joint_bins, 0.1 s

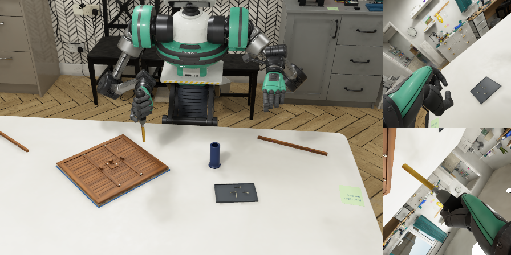R joints 26 30 -30 126 -18 -57 -44, 582 -171 258, 82 -57 -6, 56 82 -9, 0, tips 34 65 101, 20 38 69, 5 35 69, -9 31 65, -22 30 63. L joints 38 48 -4 116 46 -82 18, 559 303 283, 27 -3 -96, -96 9 -27, 4, tips 17 -33 107, 18 -61 108, 6 -43 74, -10 -40 66, -21 -39 59. Torso joints 232. Base. Camera 1854 163 1027, -84 -8 -53, -9 100 0

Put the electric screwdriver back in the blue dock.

134 121 121 127 129 124 125 0 128 128 128 128 128 128 128 128 128 128 128 128 128 128 128 128 128 128 128 128 128 128 12 128 128 128 128 128 128 128 128 128 128 128 128 128 128 128 128 128 128 128
